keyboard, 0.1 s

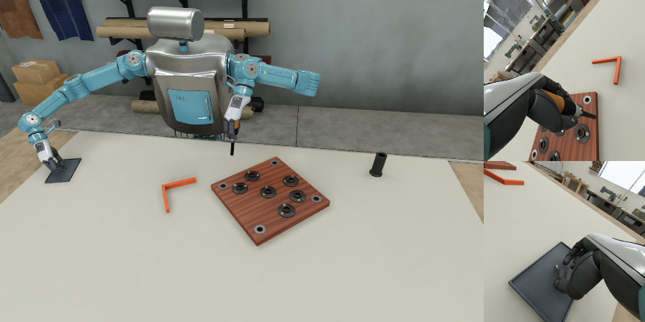R -771 781 939, 31 95 4, 29 -5 -95, 4, tips 18 33 106, 18 61 108, 6 43 74. L -47 588 879, 0 100 0, 35 0 94, 21, tips 15 -23 124, 24 -61 125, 6 -57 125. Base. Camera 1550, -2 63 78, 100 3 0

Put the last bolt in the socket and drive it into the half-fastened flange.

R> f4 L> x15
